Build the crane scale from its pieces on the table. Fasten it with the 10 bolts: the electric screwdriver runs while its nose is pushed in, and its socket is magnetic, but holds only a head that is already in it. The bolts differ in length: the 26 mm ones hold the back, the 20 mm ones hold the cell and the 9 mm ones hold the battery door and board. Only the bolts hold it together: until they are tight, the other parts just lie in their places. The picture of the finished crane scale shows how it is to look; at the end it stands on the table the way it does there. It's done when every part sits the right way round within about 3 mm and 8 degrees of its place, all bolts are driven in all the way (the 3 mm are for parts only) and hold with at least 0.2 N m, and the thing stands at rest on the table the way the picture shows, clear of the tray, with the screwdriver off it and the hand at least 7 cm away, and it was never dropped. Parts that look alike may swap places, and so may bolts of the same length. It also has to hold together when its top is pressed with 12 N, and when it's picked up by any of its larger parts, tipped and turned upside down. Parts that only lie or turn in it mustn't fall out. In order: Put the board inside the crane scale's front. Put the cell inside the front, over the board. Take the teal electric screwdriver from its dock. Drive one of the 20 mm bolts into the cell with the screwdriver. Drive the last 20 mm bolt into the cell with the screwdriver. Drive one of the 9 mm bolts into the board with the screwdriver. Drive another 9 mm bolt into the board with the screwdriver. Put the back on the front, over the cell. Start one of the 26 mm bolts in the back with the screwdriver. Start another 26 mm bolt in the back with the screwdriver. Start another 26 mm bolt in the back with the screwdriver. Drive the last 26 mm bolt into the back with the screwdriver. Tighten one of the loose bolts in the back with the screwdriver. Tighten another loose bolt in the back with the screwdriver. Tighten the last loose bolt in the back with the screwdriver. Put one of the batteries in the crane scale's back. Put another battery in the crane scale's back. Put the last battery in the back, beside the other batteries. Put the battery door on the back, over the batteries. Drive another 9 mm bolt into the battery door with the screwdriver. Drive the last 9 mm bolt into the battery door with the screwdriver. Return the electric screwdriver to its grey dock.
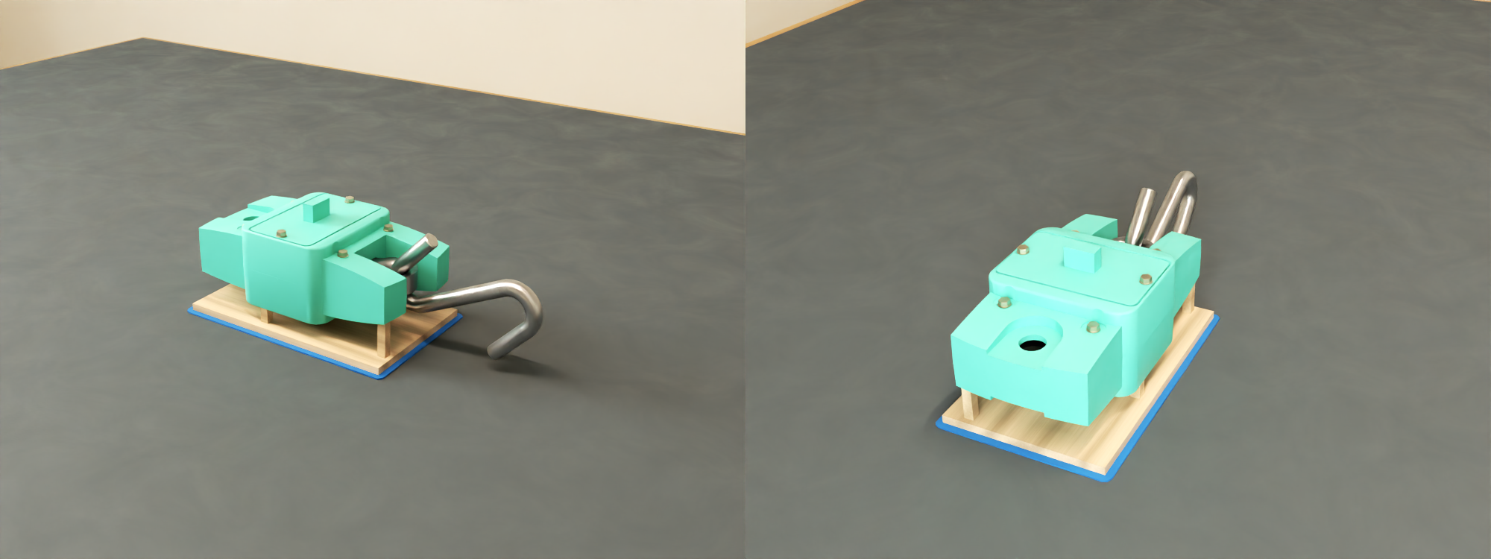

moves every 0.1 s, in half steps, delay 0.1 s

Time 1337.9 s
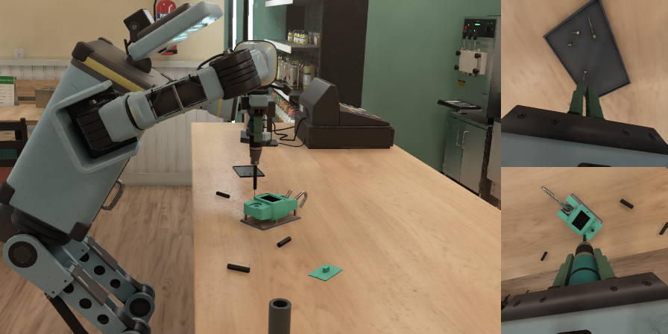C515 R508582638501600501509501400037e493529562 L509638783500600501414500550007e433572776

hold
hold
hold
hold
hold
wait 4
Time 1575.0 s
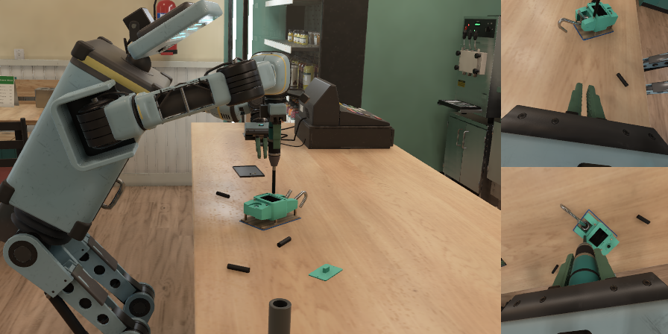C515 R522590651503600500509500400036e496535578 L515615721506570429400500491010e436575774

R502498500
hold
hold
R500502500
R502504500
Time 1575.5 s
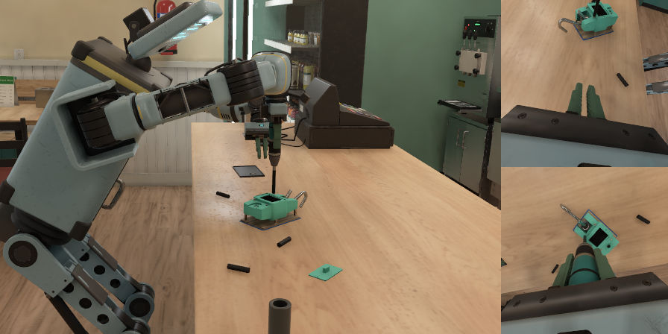C515 R522590651503600500509500400036e496535578 L515615721506570429400500491010e436575774

hold
hold
hold
hold
hold
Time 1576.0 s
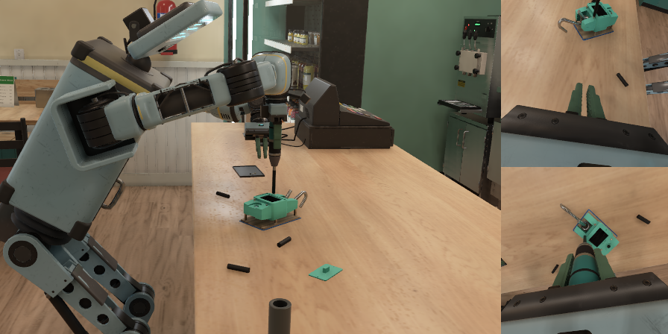C515 R522590651502600500509500400036e496536578 L515615721506570429400500491010e436575774

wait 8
R500500500
R500496500
hold
R502498500
R502500500
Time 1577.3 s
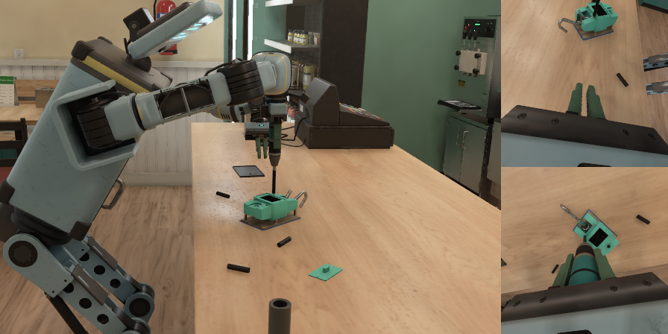C515 R522590651503600500509500400036e496535578 L515615721506570429400500491010e436575774

R500502500
hold
R500504502
hold
hold
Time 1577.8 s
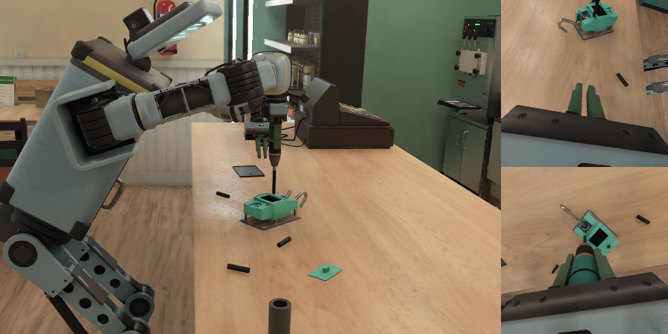C515 R522590651503600500509500400036e496536578 L515615721506570429400500491010e436575774

R500502500
hold
hold
hold
hold
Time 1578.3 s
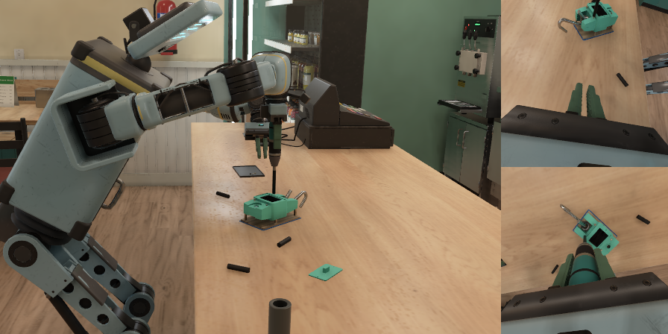C515 R522590651503600500509500400036e496536578 L515615721506570429400500491010e436575774

hold
hold
hold
hold
hold
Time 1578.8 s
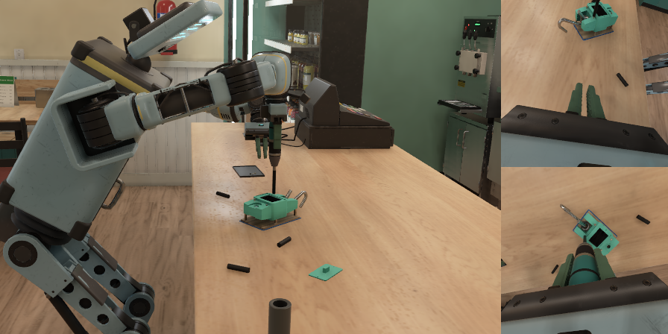C515 R522590651503600500509500400036e496536578 L515615721506570429400500491010e436575774

hold
R500504500
hold
R500506500
R500510500
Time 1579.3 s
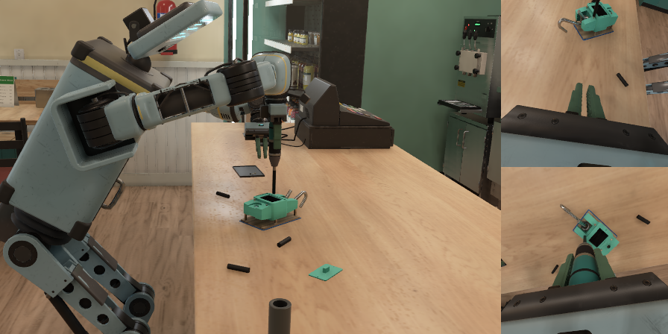C515 R522590651503600500509500400036e496536578 L515615721506570429400500491010e436575774

R500512500
R502512500
R502512500
R500512500
R500510500
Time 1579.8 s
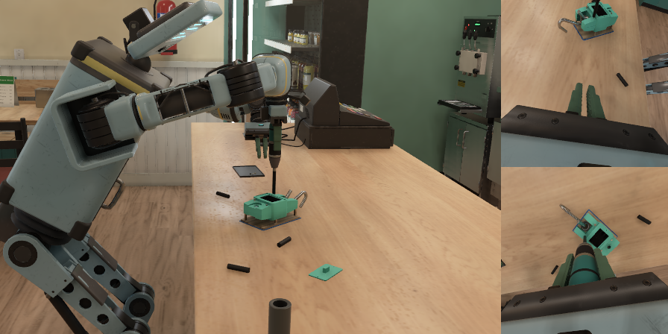C515 R522591651503600500509500400036e496536578 L515615721506570429400500491010e436575774

hold
hold
R500508500
hold
hold
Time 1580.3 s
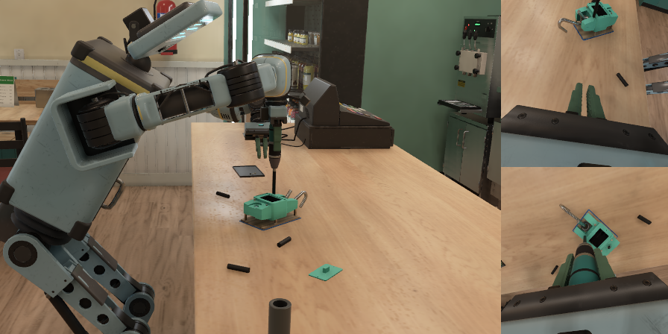C515 R522591651503600500509500400036e497536578 L515615721506570429400500491010e436575774

hold
R498508500
hold
hold
R500508500
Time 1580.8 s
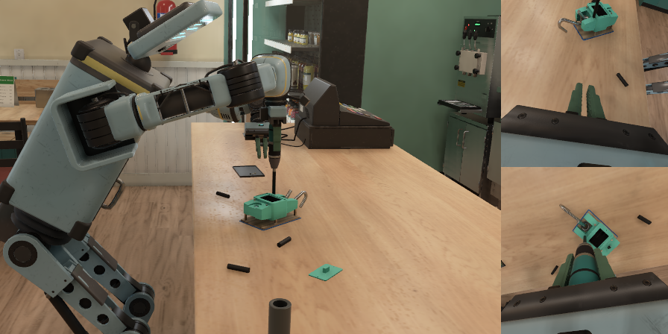C515 R522592651503600500509500400036e496536578 L515615721506570429400500491010e436575774

hold
R500508502
R500510502
R500510500500500500500
R500508500
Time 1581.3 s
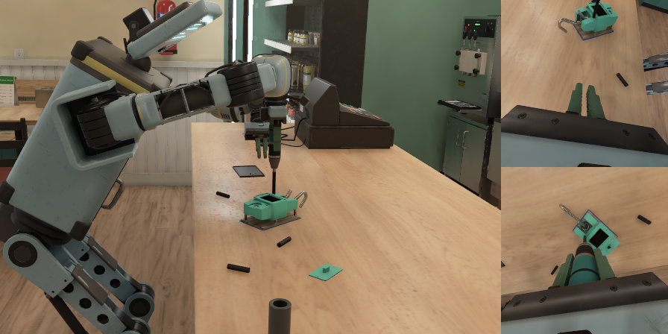C515 R522592652503600500509500400036e497536578 L515615721506570429400500491010e436575774

hold
hold
hold
hold
hold
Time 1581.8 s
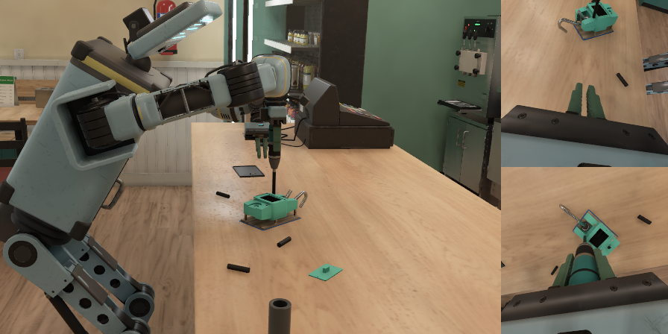C515 R522592652503600500509500400036e497536578 L515615721506570429400500491010e436575774

hold
hold
hold
hold
R502508500
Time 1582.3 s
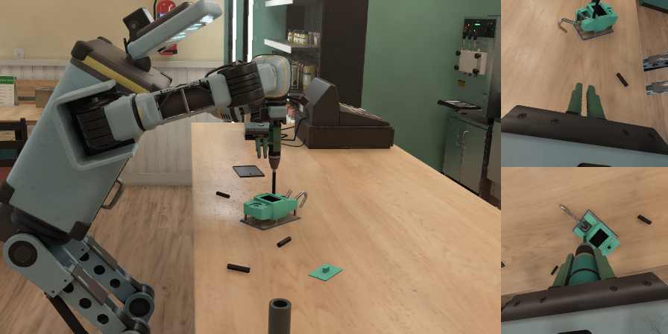C515 R522592652503600500509500400036e497537578 L515615721506570429400500491010e436575774

hold
R500508500
hold
R500508500
hold
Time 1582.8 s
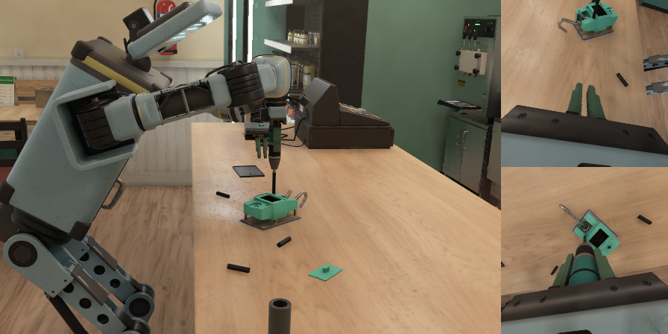C515 R522592652503600500509500400036e497537578 L515615721506570429400500491010e436575774

hold
hold
hold
hold
hold
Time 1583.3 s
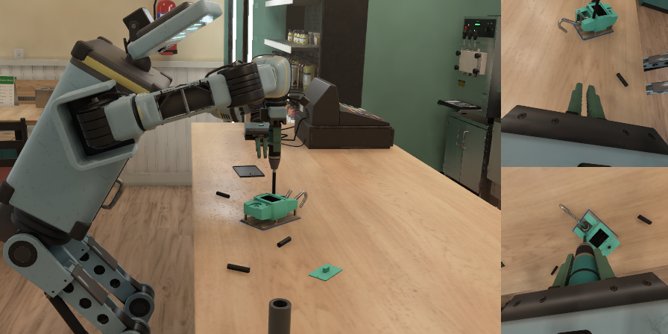C515 R522592651503600500509500400036e497537578 L515615721506570429400500491010e436575774

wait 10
R500504500
R500500500
R502496500
R502490500
R500480500
R498464498
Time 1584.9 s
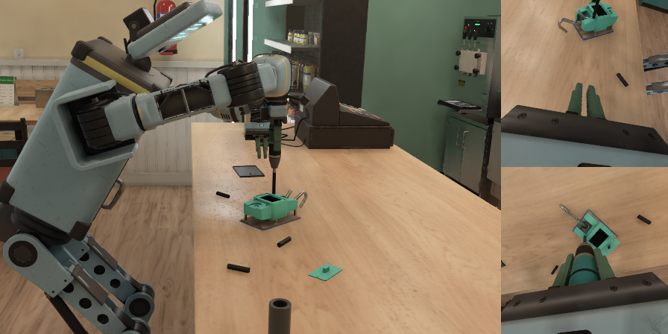C515 R522591651503600500509500400036e496536578 L515615721506570429400500491010e436575774

R485464487
R470476476
R455488461e495480452
R443496452
R449504455
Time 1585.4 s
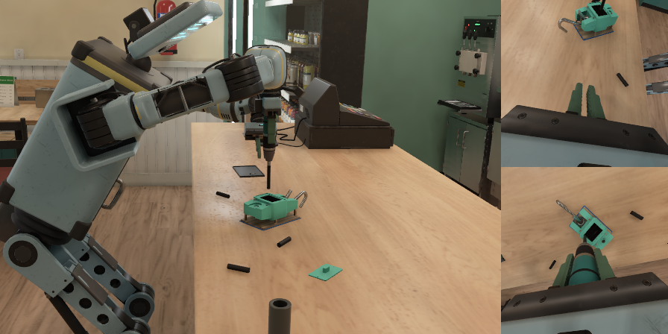C515 R516585646504600500509500400036e495532572 L515615721506570429400500491010e436575774

R464506464498500502500
R481504479
R491502493
hold
R498500500
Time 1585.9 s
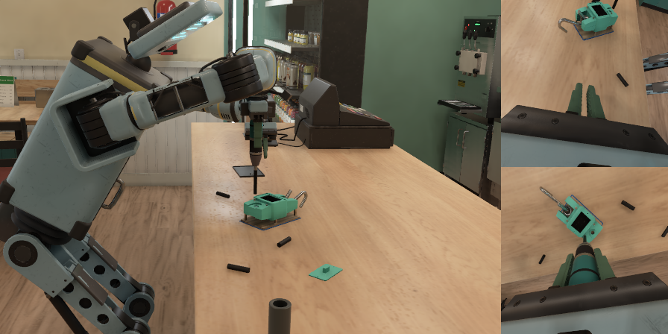C515 R508586638503600500509499400036e494531562 L515615721506570429400500491010e436575774

hold
hold
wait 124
R500500500
R500506500
R500512500
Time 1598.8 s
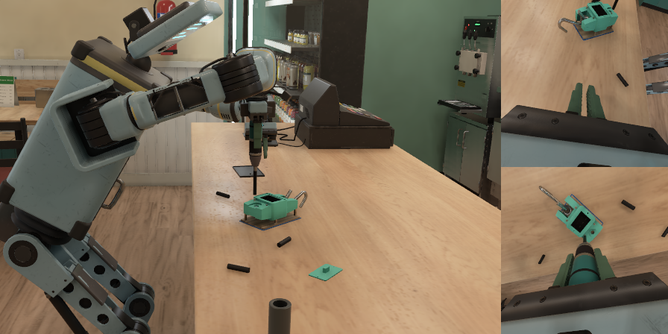C515 R508587638503600500509499400036e494531563 L515615721506570429400500491010e436575774

R500512502
R500510502
R500506502
R500502500
R500502500
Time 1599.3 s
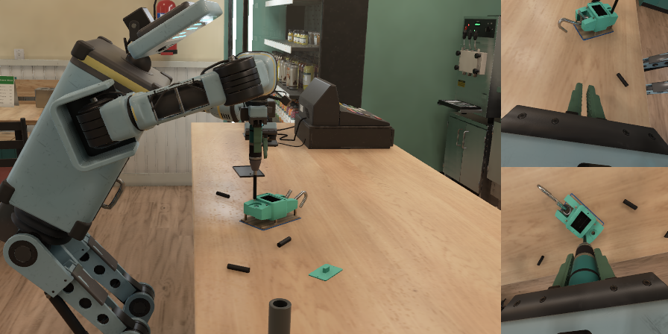C515 R508590639503600499509499400036e495533563 L515615721506570429400500491010e436575774

hold
hold
hold
hold
hold
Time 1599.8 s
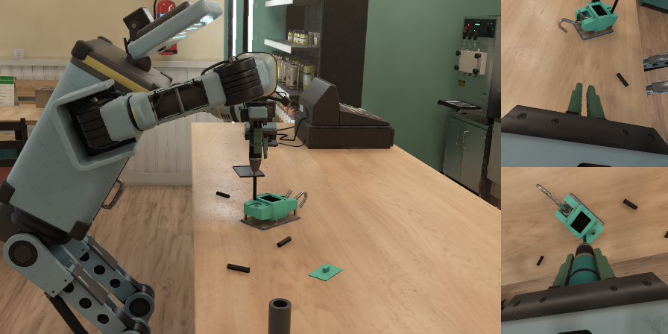C515 R508591639503600499509499400036e495533563 L515615721506570429400500491010e436575774

hold
hold
hold
hold
hold
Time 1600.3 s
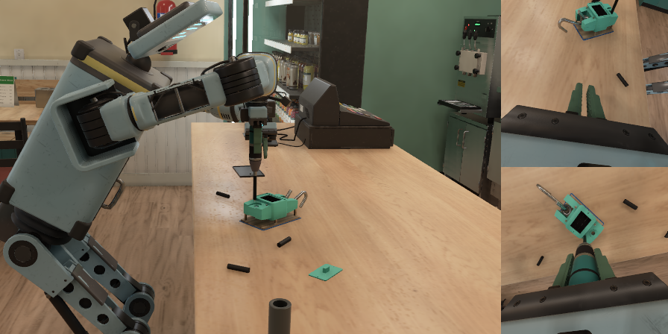C515 R508591639503600499509499400036e495533563 L515615721506570429400500491010e436575774

hold
hold
R500498500
R500500500
R500504500
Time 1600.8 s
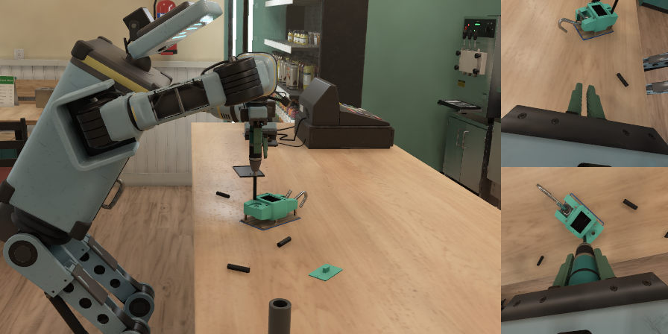C515 R508591639503600499509499400036e495533563 L515615721506570429400500491010e436575774

R500506500
R500510500
R500510498
R500510498
R500510500
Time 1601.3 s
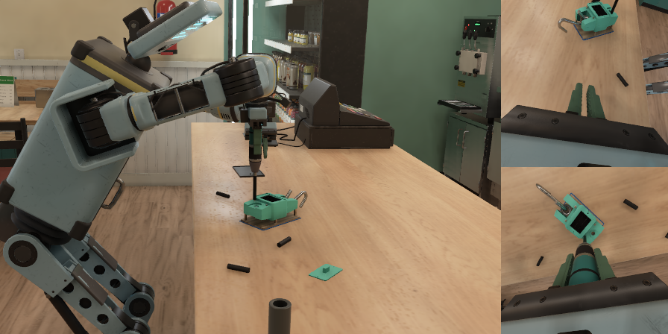C515 R508591638503600500509499400036e495534563 L515615721506570429400500491010e436575774

hold
R500510500
hold
R498510498
hold
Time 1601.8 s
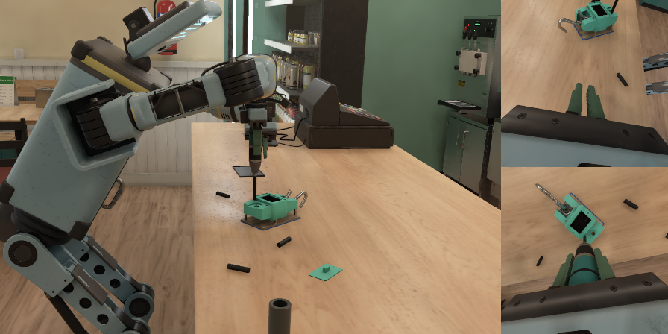C515 R507592639503600499509499400036e495534563 L515615721506570429400500491010e436575774

R500508498500500500500
hold
Re500498500
hold
R500510500
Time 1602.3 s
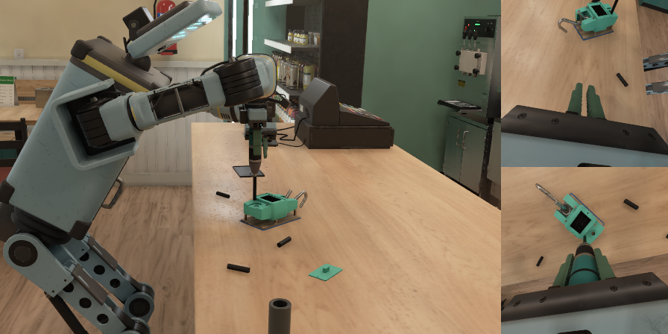C515 R507592638503600500509500400036e495533562 L515615721506570429400500491010e436575774

hold
hold
hold
R500508500
hold
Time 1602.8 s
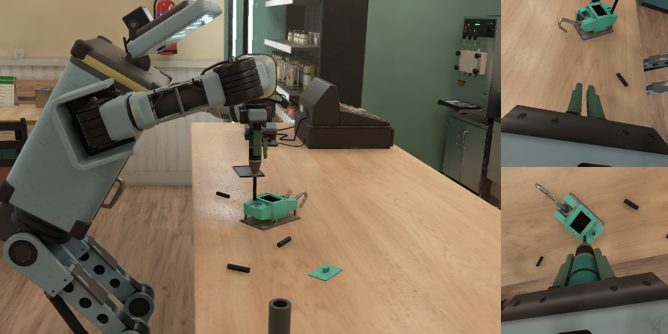C515 R507592638503600500509499400036e495533562 L515615721506570429400500491010e436575774

hold
hold
hold
hold
hold
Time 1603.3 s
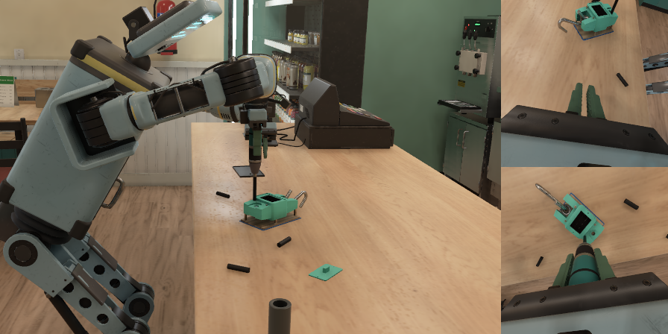C515 R507592638503600500509499400036e495533563 L515615721506570429400500491010e436575774

hold
R500508500
hold
R498508502
hold
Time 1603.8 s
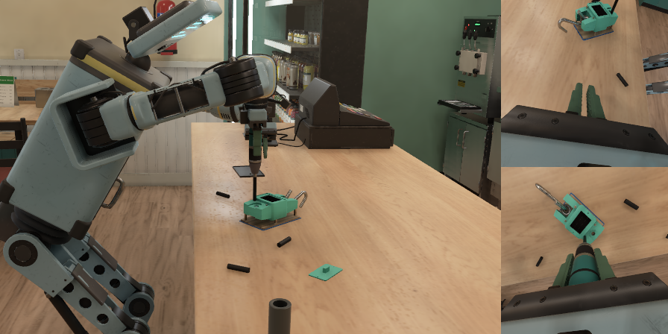C515 R507592639503600499509499400036e495533563 L515615721506570429400500491010e436575774

R500508500
hold
hold
hold
hold
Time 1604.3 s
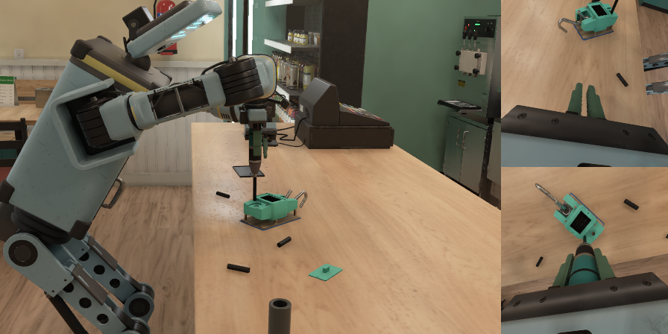C515 R507592639503600499509499400036e495533563 L515615721506570429400500491010e436575774

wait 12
R500504500
R500502500
R498496500
R498490500
R500482500
R502466500
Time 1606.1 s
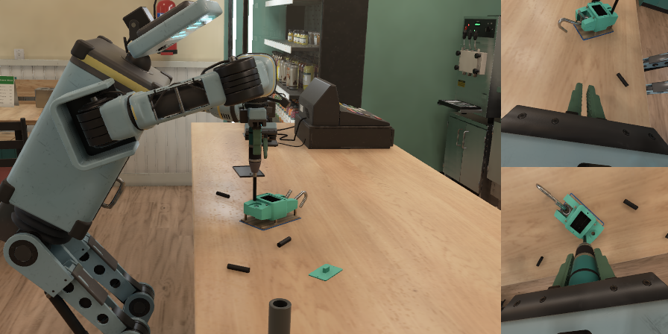C515 R507590639503600500509499400036e495533563 L515615721506570429400500491010e436575774

R518462501
R540472505
R563484510
R583496512e504508532
R581502511
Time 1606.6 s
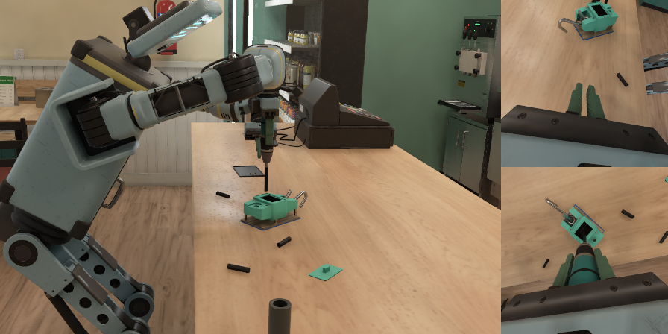C515 R518584640503600500509499400036e495532565 L515615721506570429400500491010e436575774

R565504508502500498500
R540504505
R518504503
R504502502
hold
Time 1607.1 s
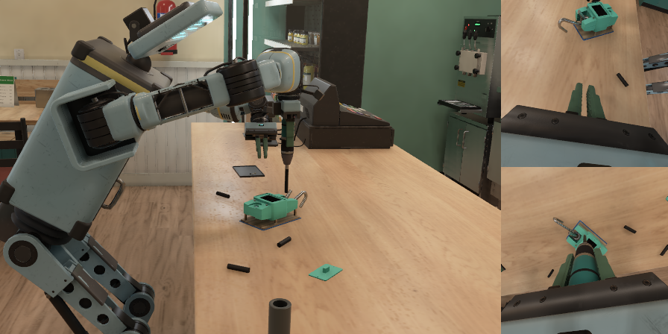C515 R531586642503600500509500400036e496535572 L515615721506570429400500491010e436575774

R498500500
hold
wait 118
R500500502
R500506504
R500510502
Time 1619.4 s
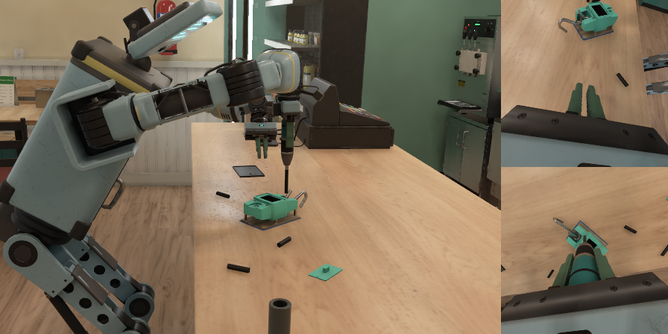C515 R531587642503600500509500400036e496535572 L515615721506570429400500491010e436575774

R498510500
R498508500
R500506502
hold
hold
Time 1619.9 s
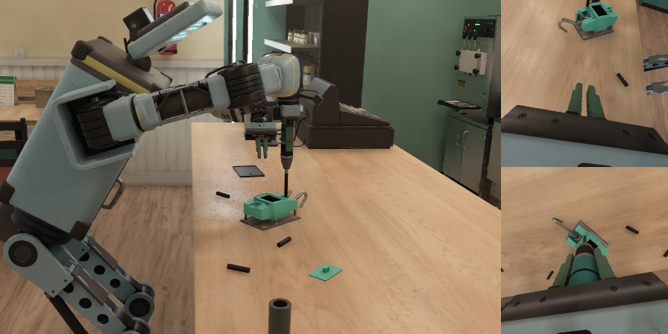C515 R530590642503600500509500400036e497537572 L515615721506570429400500491010e436575774

hold
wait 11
R500494498
hold
R500494498
R500498498
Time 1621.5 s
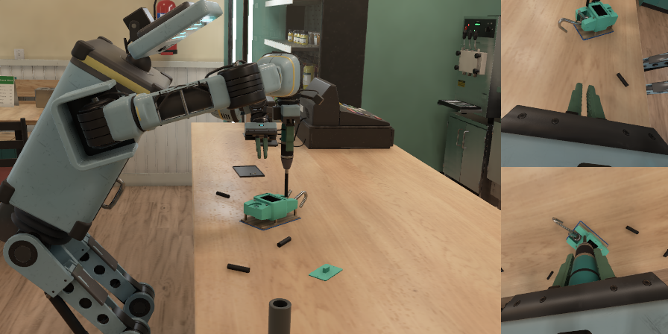C515 R531589642503600500509500400036e497536572 L515615721506570429400500491010e436575774

R500500500
R498502500
hold
R500498500
hold
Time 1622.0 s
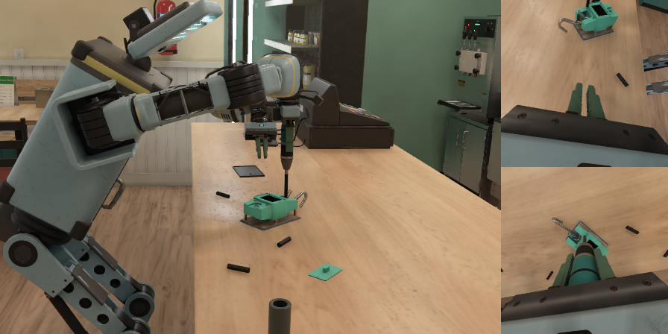C515 R531590642503600500509500400036e497537572 L515615721506570429400500491010e436575774

hold
hold
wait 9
R498500500
R498502500
R500506500
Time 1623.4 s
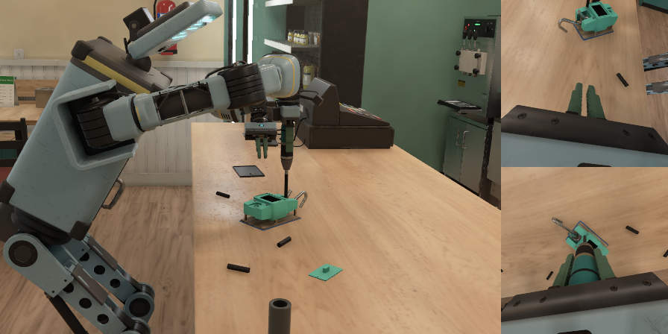C515 R530590642504600500509500400036e497537572 L515615721506570429400500491010e436575774

R500506500
R500510500
hold
R500508502
hold
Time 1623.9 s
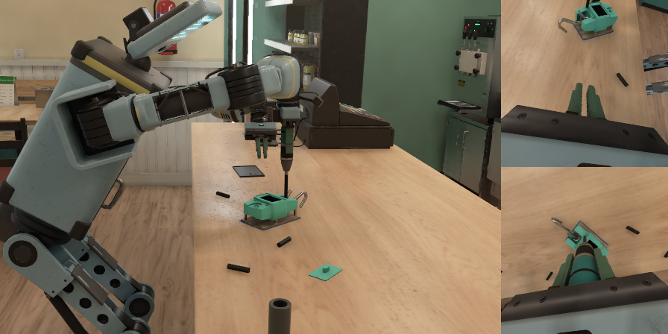C515 R530591642504600500509500400036e497537572 L515615721506570429400500491010e436575774

hold
R500508500
hold
hold
hold
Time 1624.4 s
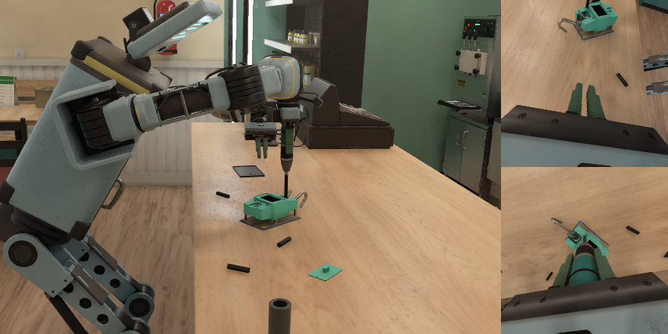C515 R530591642504600500509500400036e497537572 L515615721506570429400500491010e436575774

hold
hold
hold
R498508500
hold
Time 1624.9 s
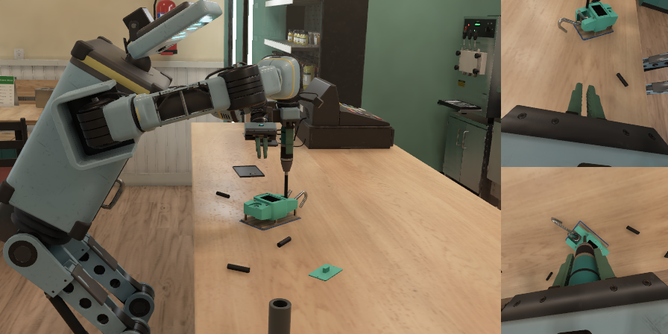C515 R530591642504600500509500400036e497537572 L515615721506570429400500491010e436575774

hold
hold
hold
hold
hold
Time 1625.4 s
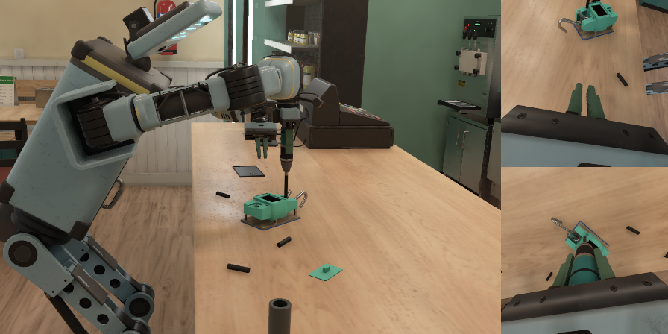C515 R530591642504600500509500400036e497537571 L515615721506570429400500491010e436575774

hold
R498508500
hold
hold
R498508502
